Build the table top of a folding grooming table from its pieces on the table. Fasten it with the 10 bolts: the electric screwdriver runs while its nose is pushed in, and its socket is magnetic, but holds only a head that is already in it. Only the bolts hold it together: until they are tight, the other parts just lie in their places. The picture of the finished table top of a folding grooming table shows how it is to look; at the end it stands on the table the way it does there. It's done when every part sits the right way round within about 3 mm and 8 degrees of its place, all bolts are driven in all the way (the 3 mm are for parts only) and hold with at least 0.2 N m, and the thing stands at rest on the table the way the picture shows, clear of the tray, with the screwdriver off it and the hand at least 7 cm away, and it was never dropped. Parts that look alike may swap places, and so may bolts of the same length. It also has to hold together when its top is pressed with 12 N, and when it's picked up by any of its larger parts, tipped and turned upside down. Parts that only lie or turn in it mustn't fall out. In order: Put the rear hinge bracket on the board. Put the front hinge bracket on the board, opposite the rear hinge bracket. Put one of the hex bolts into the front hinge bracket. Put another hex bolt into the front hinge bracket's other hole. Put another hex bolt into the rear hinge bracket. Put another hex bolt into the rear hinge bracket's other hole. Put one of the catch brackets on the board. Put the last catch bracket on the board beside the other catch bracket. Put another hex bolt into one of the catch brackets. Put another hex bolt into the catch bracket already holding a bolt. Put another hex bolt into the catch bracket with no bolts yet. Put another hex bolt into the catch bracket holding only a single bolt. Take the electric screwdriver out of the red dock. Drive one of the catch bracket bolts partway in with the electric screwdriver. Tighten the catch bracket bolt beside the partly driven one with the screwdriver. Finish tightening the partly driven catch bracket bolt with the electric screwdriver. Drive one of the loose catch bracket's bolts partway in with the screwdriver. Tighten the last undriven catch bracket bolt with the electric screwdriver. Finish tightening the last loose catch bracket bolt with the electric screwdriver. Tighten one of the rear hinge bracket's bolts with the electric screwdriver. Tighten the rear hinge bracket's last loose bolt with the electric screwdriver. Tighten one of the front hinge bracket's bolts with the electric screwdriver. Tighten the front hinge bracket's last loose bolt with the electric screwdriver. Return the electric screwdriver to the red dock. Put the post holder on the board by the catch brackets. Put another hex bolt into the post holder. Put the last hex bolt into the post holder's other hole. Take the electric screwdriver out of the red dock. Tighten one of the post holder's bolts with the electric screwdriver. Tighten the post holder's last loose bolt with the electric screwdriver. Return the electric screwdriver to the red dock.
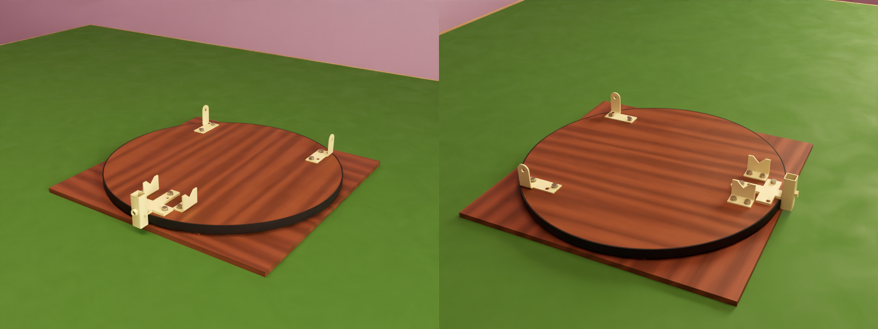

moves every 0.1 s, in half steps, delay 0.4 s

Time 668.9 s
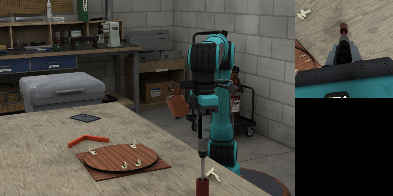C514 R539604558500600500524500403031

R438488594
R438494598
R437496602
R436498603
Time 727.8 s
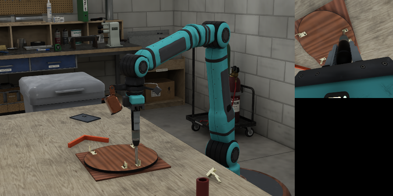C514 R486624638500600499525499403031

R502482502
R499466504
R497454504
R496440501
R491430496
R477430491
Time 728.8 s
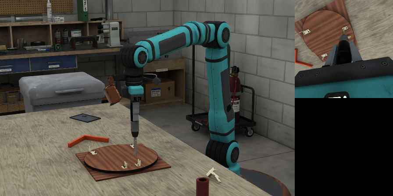C514 R485614638500600499525499403031

R485546495
R492534498
hold
R500502502
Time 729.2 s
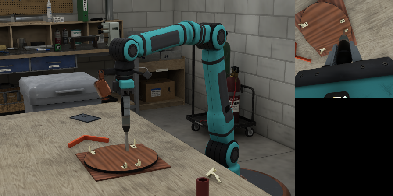C514 R476610634500600499524499403031

hold
hold
hold
hold
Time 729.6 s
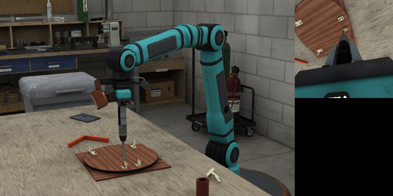C514 R474618633500600499525499403031

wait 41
R496496509
R491496515
R490500518
R495504515
R500510512
R501514506
R502516502
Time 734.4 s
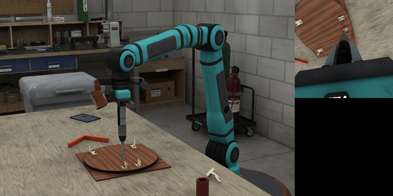C514 R473618634500600499525499403031

R502516500
R502510500
R504502501
R504496499
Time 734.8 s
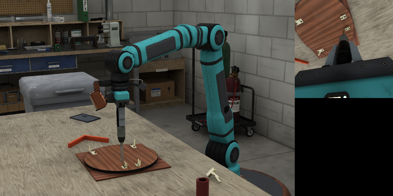C514 R472620636500600499525499403031

R503494496
hold
R500496498
hold
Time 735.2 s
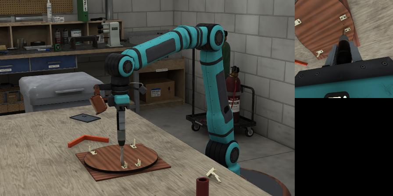C514 R472623635500600499525499403031

hold
R500494502
hold
R497490504
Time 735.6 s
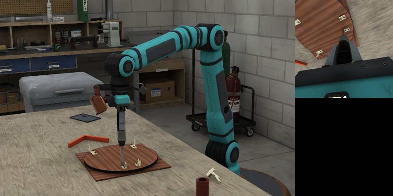C514 R473623634500600499525499403031

R499486506
R499480506
R502478502
R503476496
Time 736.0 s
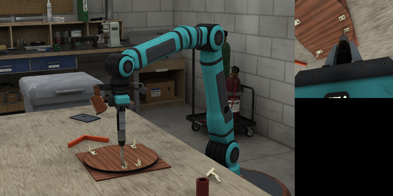C514 R473623634500600499525499403031

R506476491
R508482491
R507488495
hold
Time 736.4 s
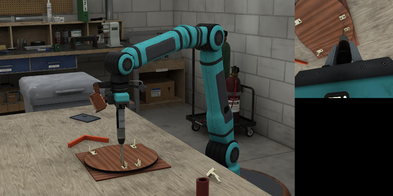C514 R472620634500600499525499403031

hold
hold
hold
hold
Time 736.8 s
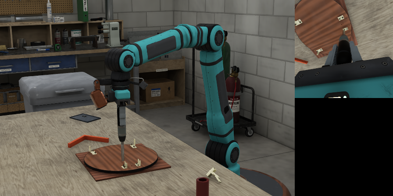C514 R473618633500600499525499403031

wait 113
R505490495505500503500
R511486484513500507500
R520486469522500513500
R524494460529500516500
R522504460529500516500
R519512467522500513500
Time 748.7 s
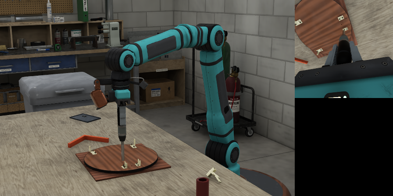C514 R473618633500600499525499403031

R514510482513500507500
hold
hold
hold
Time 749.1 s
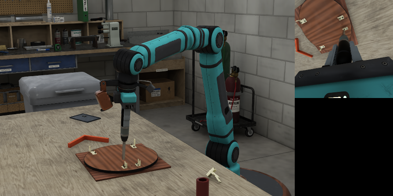C514 R477616626491599514524516404031

R502496500
hold
hold
hold
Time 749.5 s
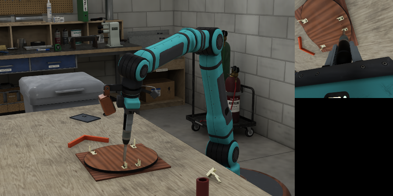C514 R479618623488597522523525406031

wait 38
R500498502
R497502504
R497506504
R497506504
R499504506
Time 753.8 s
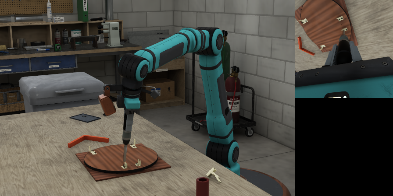C514 R479619623488597522523524406031

R501504506
R501504506
R501506506
R501504506
